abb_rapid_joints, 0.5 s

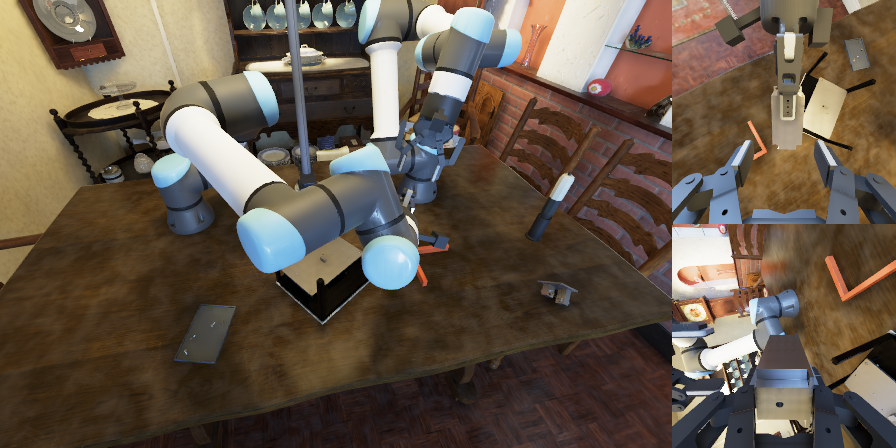R joints 28 47 45 39 41 130, 475 156 1027, -82 42 -39, 26 -34 -90, 41. L joints 0 -26 117 107 72 154, 424 208 1103, 25 -32 -91, -51 -85 16, 67. Camera 957 -89 1446, -74 15 -66, 20 98 0
T_ROB_R: MoveAbsJ [27.8,46.7,45.3,39.2,41.0,130.0], vmax, fine, tool0;
T_ROB_R: g_MoveTo 41.5;
T_ROB_L: MoveAbsJ [0.3,-25.8,117.2,107.1,71.6,153.8], vmax, fine, tool0;
T_ROB_L: g_MoveTo 66.5;

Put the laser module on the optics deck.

T_ROB_R: MoveAbsJ [27.7,47.0,44.8,38.3,40.8,129.3], vmax, fine, tool0;
T_ROB_R: g_MoveTo 31.8;
T_ROB_L: MoveAbsJ [2.7,-22.9,120.3,114.0,71.2,155.5], vmax, fine, tool0;
